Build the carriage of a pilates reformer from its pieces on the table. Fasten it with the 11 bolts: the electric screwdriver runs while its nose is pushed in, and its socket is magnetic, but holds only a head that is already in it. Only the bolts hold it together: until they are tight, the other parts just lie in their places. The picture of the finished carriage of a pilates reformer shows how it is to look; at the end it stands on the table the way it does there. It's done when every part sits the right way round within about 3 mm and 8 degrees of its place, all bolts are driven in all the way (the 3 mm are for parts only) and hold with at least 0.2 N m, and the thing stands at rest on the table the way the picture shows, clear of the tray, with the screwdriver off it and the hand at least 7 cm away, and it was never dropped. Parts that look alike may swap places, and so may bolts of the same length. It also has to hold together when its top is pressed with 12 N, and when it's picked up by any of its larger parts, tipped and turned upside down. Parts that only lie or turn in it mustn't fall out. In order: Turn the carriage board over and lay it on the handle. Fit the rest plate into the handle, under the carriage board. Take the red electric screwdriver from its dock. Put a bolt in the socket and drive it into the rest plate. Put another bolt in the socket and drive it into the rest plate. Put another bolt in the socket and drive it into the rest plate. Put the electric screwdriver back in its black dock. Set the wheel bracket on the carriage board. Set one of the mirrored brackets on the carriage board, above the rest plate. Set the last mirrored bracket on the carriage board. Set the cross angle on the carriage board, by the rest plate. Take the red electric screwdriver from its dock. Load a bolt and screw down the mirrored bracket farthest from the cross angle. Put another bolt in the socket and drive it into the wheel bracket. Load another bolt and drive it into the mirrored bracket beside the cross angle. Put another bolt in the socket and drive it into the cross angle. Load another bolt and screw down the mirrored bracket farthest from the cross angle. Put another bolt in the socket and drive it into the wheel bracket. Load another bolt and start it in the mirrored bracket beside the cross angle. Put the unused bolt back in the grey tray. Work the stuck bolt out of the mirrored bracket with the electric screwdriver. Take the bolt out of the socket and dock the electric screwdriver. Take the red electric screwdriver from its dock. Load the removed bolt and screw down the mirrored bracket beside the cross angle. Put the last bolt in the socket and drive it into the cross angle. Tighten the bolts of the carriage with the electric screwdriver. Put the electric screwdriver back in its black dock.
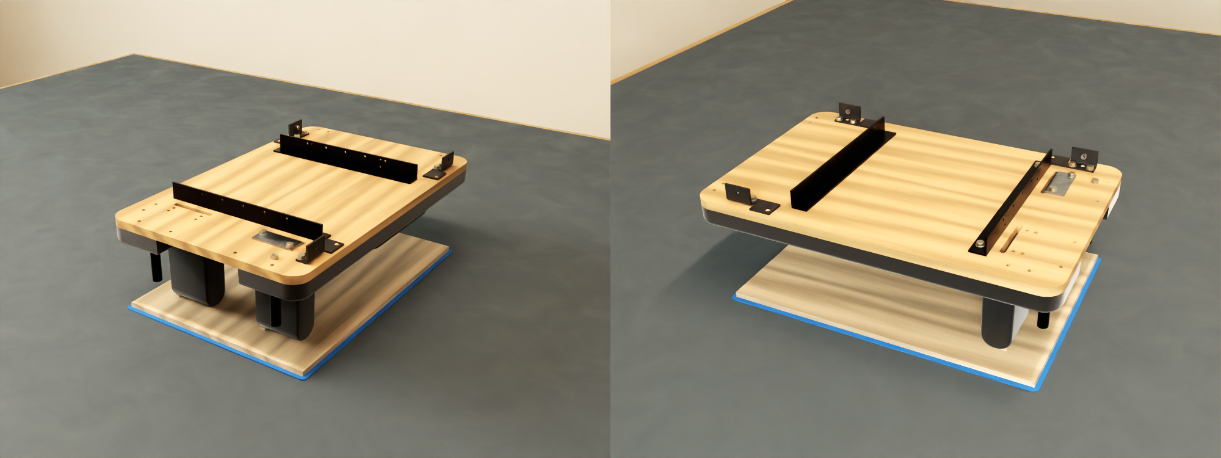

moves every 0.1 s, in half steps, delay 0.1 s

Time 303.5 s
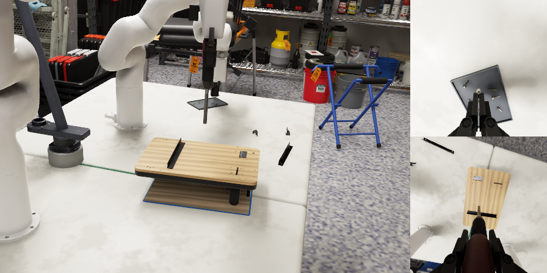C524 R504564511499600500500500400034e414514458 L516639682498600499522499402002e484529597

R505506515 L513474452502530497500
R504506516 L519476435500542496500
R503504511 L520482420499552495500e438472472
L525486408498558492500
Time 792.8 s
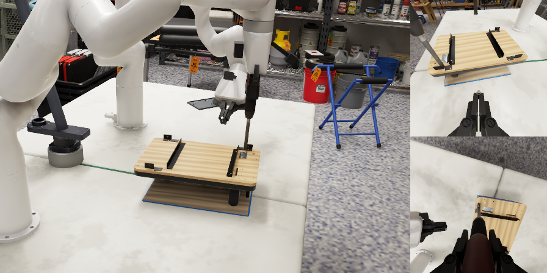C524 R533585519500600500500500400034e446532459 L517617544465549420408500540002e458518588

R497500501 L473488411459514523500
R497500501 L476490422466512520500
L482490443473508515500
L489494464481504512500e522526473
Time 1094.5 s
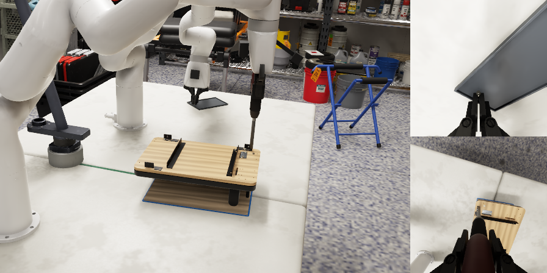C524 R537585518501600501500501400034e446532463 L495647671494596474597500476002e484528601

hold
hold
L500506500
hold
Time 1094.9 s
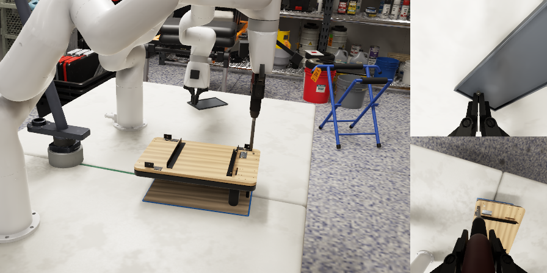C524 R537585518501600501500501400034e446532463 L495647671494596474597499476002e484528601

hold
R500516500 L500504500
L500500500
L500494500
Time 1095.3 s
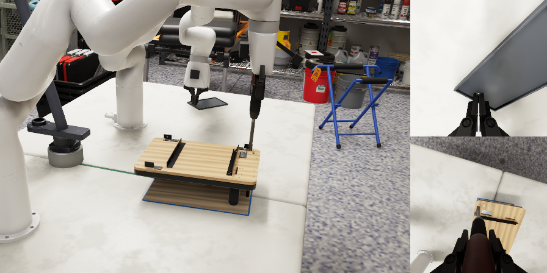C524 R537585517501600502500502400034e446532462 L495647671494596474597500476002e484528601

L500484500
L499476502
R503514499 L500478500
L500484500
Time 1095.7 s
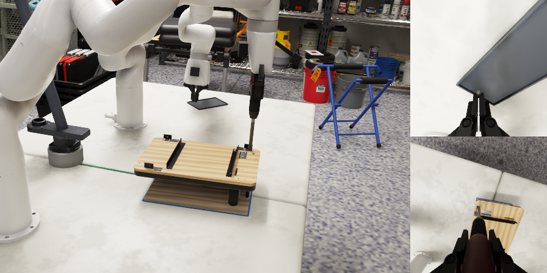C524 R537586517500600502501502400034e446533463 L495643671494596474597500476002e481526600

R499510502 L501492498
hold
hold
hold
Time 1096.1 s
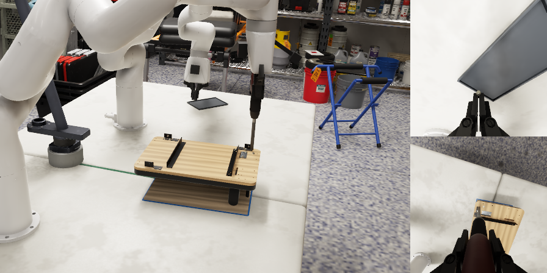C524 R537586518501600500501500400034e446532463 L495642671494596474597500476002e481526599

hold
hold
hold
hold
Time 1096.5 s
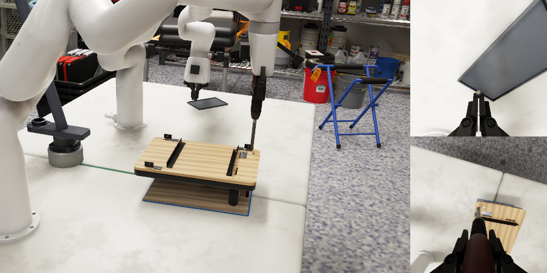C524 R537585518503600500501500400034e445531462 L495642671494596474597500476002e481526599

hold
hold
hold
hold
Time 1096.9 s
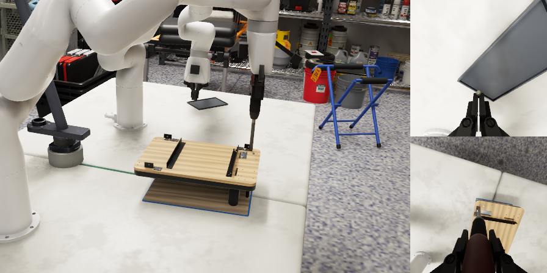C524 R536585518500600499501499400034e447533464 L495642671494596474597500476002e481526599

hold
hold
hold
hold
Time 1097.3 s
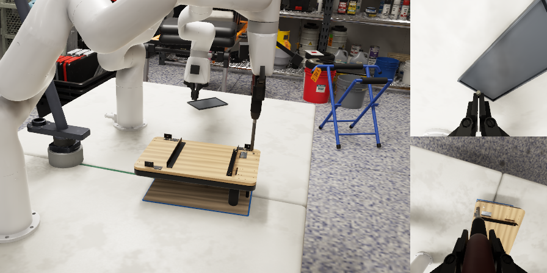C524 R537586518503600500501500400034e445531462 L495642671494596474597500476002e481526599

hold
hold
hold
hold
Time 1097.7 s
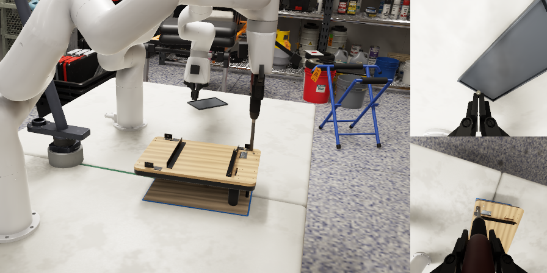C524 R537585519501600499501499400034e447533464 L495642671494596474597500476002e481526599

hold
hold
hold
hold
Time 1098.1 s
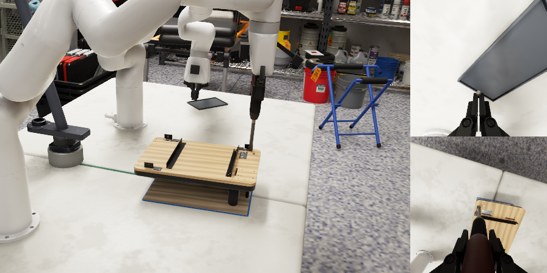C524 R537586518500600501501501400034e447533463 L495642671494596474597500476002e481526599

hold
hold
L501494498
R495514504 L502484497
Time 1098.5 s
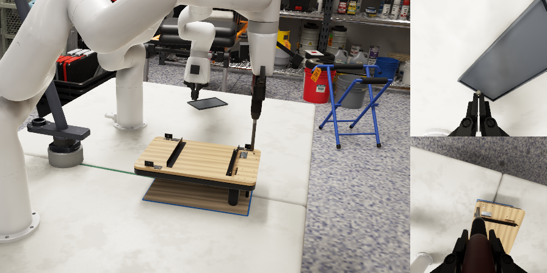C524 R537586518503600500501500400034e445531462 L495641671494596474597499476002e480526599

L505476487504508498500
L510472471508518498500
L519472451511532497500e457500422
R504514498505502503500 L527472432516544493500
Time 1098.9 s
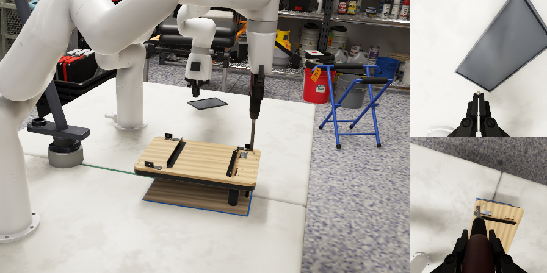C524 R537586518500600498501498400033e447533464 L497636665493598480593499464002e474525589

L533478418519554490500
L536482408521560487500
L539484400519562483500
L537484399516564479500
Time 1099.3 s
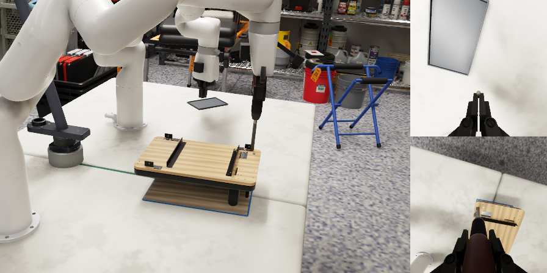C524 R537586518503600500501500400034e445531462 L505632646497600497570500429002e455530565

L539484400515564478500
L541486399511564476500
R499514502 L544486398509566475500
L545486397506566473500
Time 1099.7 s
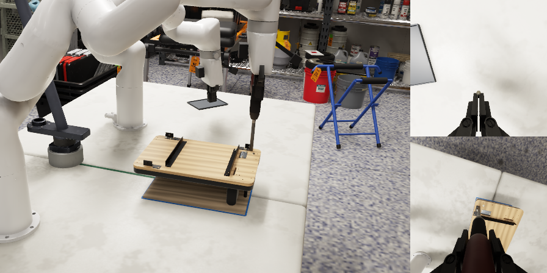C524 R536586518500600499502499400034e446533463 L514629625515599504530500404002e429536557

L544486398503562474500
L542486395499564474500
L537486399497564473500
R500514500 L530488402494564474500
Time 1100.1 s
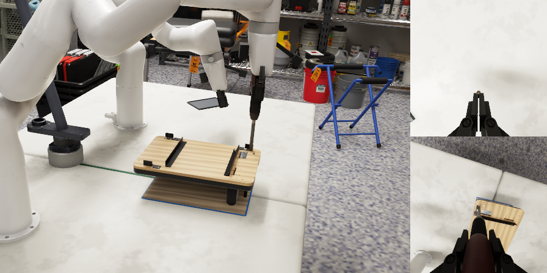C524 R537586518500600500502500400034e446533463 L523626604533594494483500401002e415535562

L517486401490564473500
L505484399487564474500
L492484401483564477500
L485484402481566480500
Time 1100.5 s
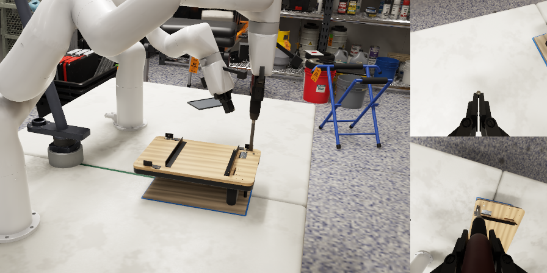C524 R537586518500600500500500400034e446533463 L525622583541586469440500420002e409531570

R500514500 L480484401479566481500
L480482406477566484500e528464536
L480480406475566488500
L479480408474566490500
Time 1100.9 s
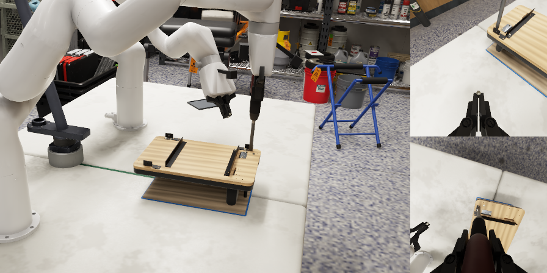C524 R537586518500600500500500400034e446533463 L521619563529574439410500457002e413524577

L477482407472566493500e593446555
L475484407471566498500
R501516498503500499500 L476482408472566500500
R501516498 L475482407472566505500
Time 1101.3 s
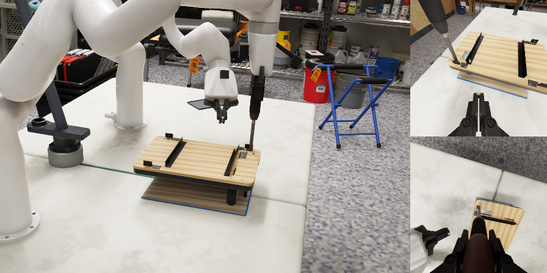C524 R537586518500600499500499400034e447533463 L516616544497559420400499504002e434514591

L476480413474562506500e673494670
L480478426476554505500e660530656
R499514497 L482484439481544505500
R499508497 L486494455487532506500
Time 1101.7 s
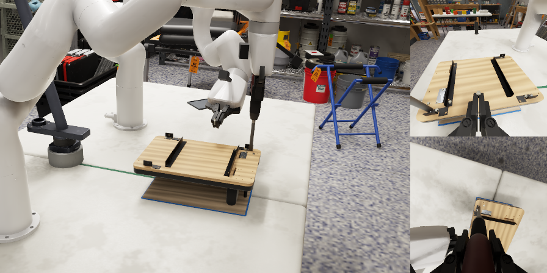C524 R537586518500600499500499400034e447533464 L512612526459543419411500545002e466518621

R498502499 L492498474494520506500
R499502497
R501500498
R501502498
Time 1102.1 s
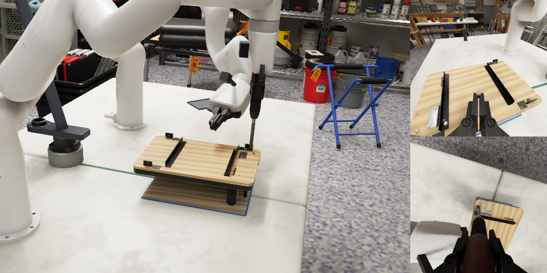C524 R537585518499600499500499400034e447533464 L511612524453541422414499551002e473522624

hold
hold
hold
hold
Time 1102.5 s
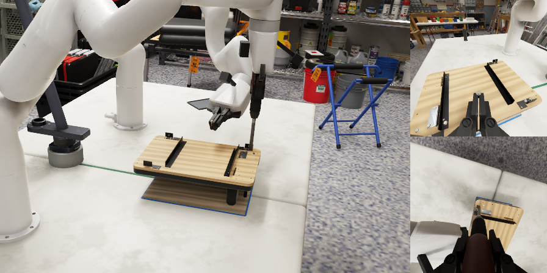C524 R537585518499600499500499400034e447534464 L511612524454541421414499551002e473522624

hold
hold
hold
hold
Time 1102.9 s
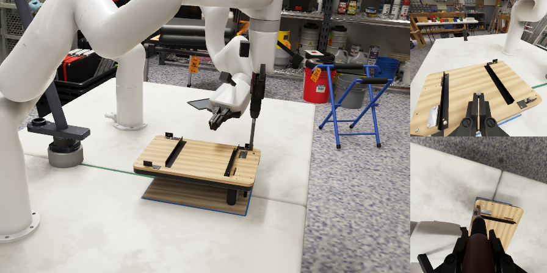C524 R537585518499600499500499400034e447534464 L511612524454541421414499551002e473521624

hold
hold
hold
hold
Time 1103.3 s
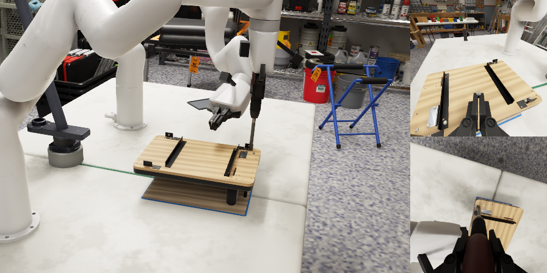C524 R537585518499600499500499400034e447534464 L511612524454541421414499551002e473521624

hold
hold
hold
hold
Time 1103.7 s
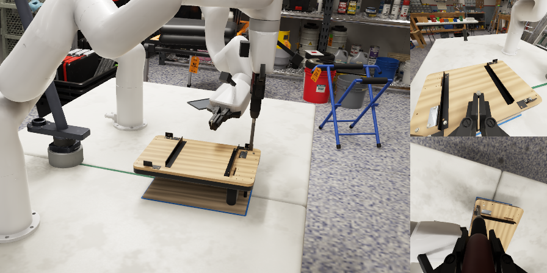C524 R537585518499600499500499400034e447534464 L511612524454541421414499551002e473521624

hold
hold
hold
hold
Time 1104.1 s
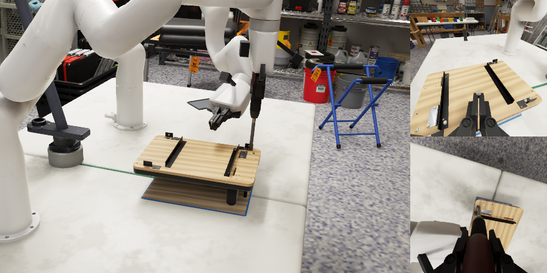C524 R537585518499600499500499400034e447534464 L511612524454541421414499551002e473521624

hold
hold
hold
hold
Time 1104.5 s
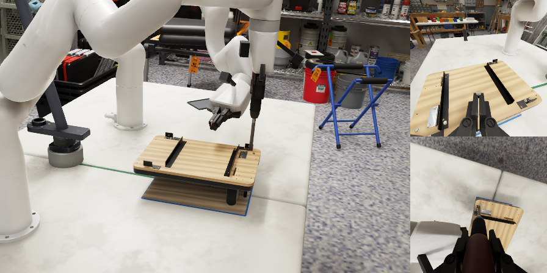C524 R537585518499600499500499400034e447534464 L511612524454541421414499551002e473521624

hold
hold
hold
hold
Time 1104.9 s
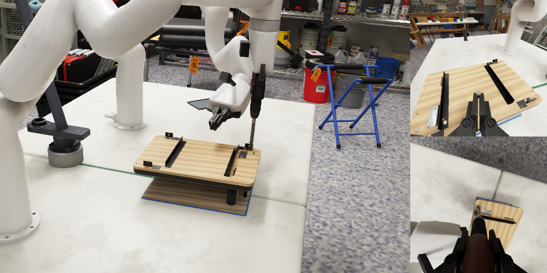C524 R537585518499600499500499400034e447534464 L511612524454541421414499551002e473521624

hold
hold
hold
hold
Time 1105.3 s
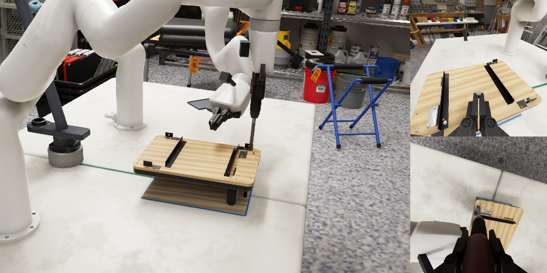C524 R537585518499600499500499400034e447534464 L511612524454541421414499551002e473521624

hold
hold
hold
hold
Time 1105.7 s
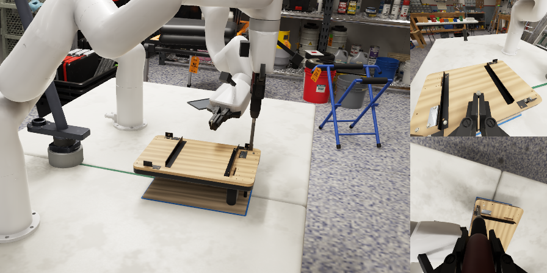C524 R537585518499600499500499400034e447534464 L511612524454541421414499551002e473521624

hold
hold
hold
hold
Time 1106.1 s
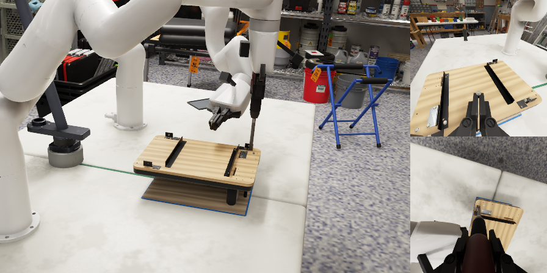C524 R537585518499600499500499400034e447534464 L511612524454541421414499551002e473521624

hold
hold
hold
hold
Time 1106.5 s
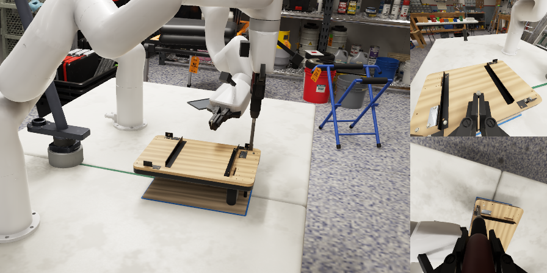C524 R537585518499600499500499400034e447534464 L511612524454541421414499551002e473521624

hold
hold
hold
hold
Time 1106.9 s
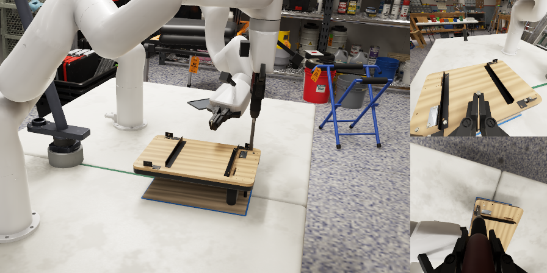C524 R537585518499600499500499400034e447534464 L511612524454541421414499551002e473521624

hold
hold
hold
hold
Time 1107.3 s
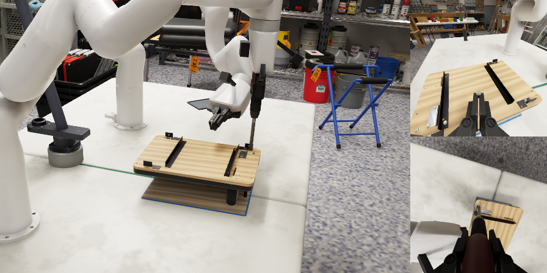C524 R537585518499600499500499400034e447534464 L511612524454541421414499551002e473521624

hold
hold
hold
hold
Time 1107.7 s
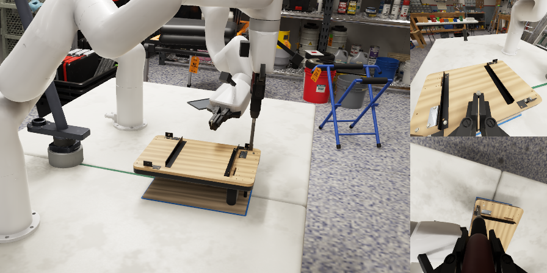C524 R537585518499600499500499400034e447534464 L511612524454541421414499551002e473521624

hold
hold
hold
hold
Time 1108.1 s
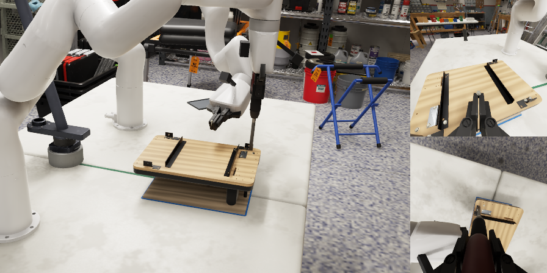C524 R537585518499600499500499400034e447534464 L511612524454541421414499551002e473521624

hold
hold
hold
hold
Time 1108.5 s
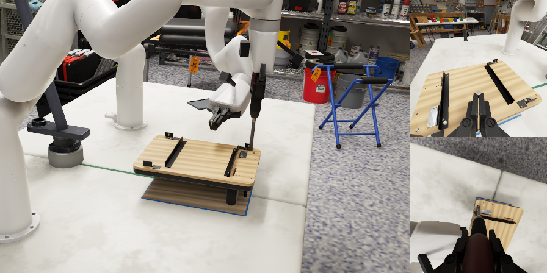C524 R537585518499600499500499400034e447534464 L511612524454541421414499551002e473521624

hold
hold
hold
hold
